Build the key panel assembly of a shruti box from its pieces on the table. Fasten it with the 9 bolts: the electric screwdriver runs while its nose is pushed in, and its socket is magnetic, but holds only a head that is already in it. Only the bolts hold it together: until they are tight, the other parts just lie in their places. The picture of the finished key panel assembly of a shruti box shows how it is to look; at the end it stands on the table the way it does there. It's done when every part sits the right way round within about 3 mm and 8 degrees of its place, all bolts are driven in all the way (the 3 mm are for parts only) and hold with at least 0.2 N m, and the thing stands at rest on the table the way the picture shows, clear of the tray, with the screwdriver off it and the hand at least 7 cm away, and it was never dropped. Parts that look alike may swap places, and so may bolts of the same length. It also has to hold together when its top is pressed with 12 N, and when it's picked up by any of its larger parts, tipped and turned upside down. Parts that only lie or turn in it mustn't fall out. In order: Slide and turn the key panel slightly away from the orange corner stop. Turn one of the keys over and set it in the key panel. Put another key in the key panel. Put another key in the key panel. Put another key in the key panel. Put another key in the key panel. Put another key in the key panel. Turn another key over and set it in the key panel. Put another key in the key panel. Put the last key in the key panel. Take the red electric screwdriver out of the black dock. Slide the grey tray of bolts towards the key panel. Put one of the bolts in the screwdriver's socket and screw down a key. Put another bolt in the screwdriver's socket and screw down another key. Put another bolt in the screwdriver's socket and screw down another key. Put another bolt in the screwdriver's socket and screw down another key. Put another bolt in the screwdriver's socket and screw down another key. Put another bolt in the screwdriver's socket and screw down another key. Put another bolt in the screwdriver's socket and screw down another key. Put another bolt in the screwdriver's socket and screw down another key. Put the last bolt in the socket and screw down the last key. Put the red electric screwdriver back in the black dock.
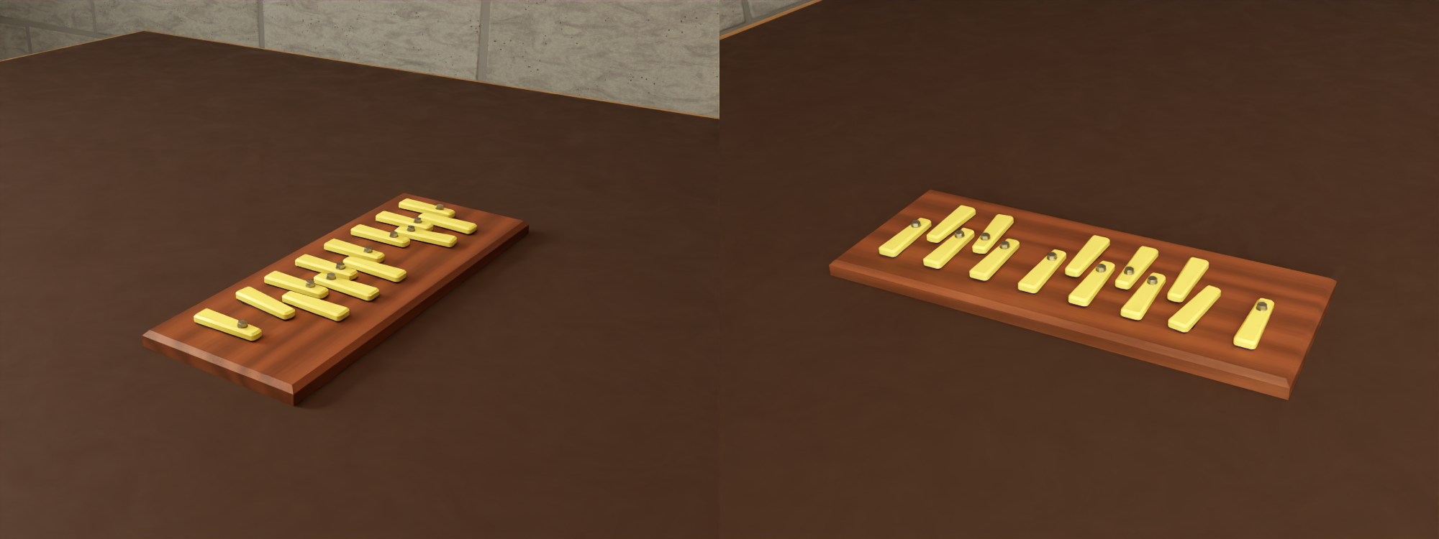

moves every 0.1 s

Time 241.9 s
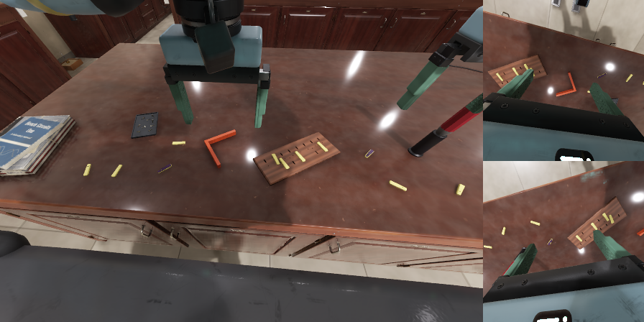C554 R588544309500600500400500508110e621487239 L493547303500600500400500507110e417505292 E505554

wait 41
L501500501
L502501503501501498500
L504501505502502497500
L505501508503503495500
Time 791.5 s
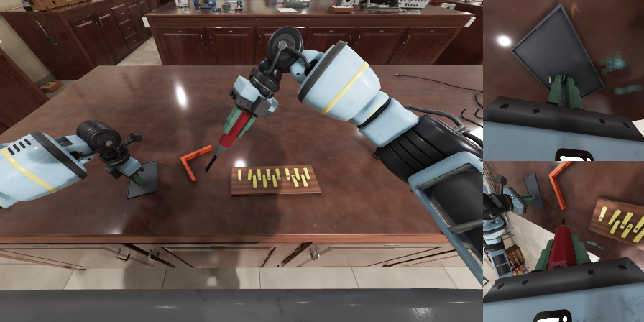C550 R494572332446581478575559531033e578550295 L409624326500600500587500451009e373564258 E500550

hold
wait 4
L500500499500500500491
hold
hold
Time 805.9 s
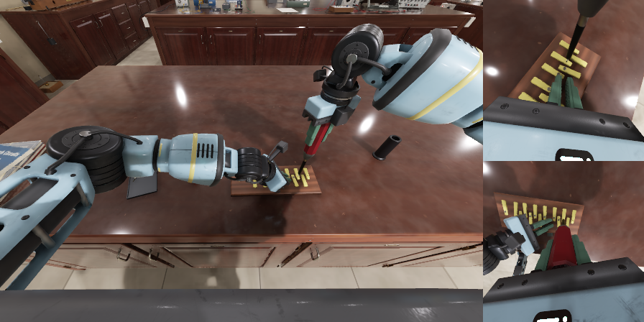C550 R552578331500600500592500538033e610538283 L541619327565571527538500408009e434555294 E500550

hold
R500500500
hold
R500500500
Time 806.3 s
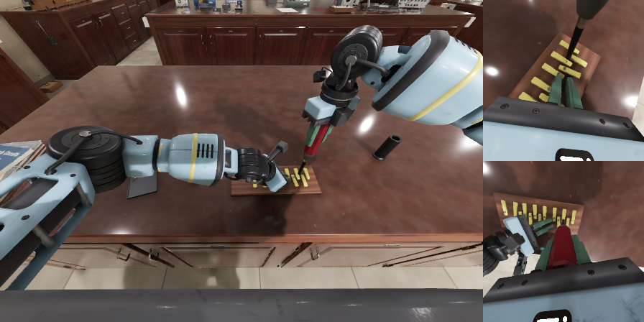C550 R552579331500600500592500538033e610539283 L541619327565571527538500408009e434555294 E500550

hold
R500500500
R500501500
R499502499
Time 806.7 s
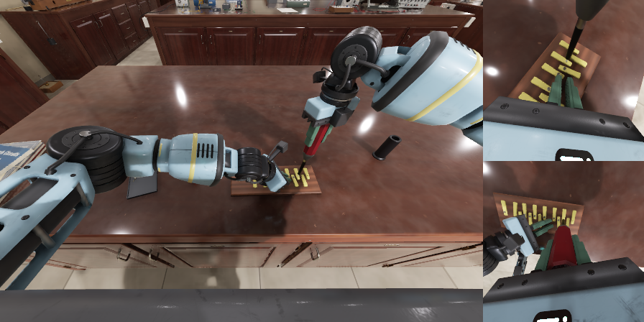C550 R552579331500600500592500538033e610539283 L541619327565571527538500408009e434555294 E500550

R500499500
hold
R500499500
hold
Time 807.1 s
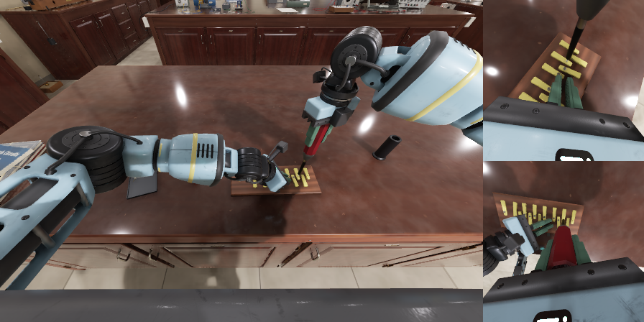C550 R552579331500600500592500538033e610539283 L541619327565571527538500408009e434555294 E500550

hold
hold
hold
hold
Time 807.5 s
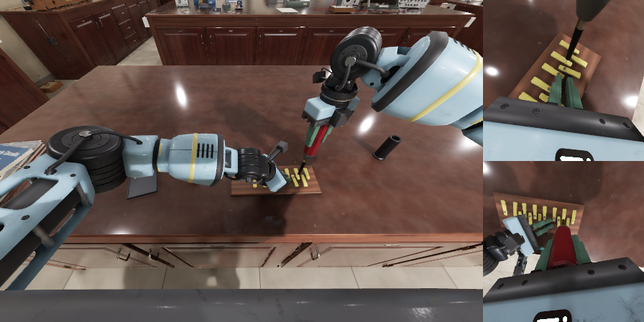C550 R552579331500600500592500538033e610539283 L541619327565571527538500408009e434555294 E500550

R500498500
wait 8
R500498500
R500497500
hold
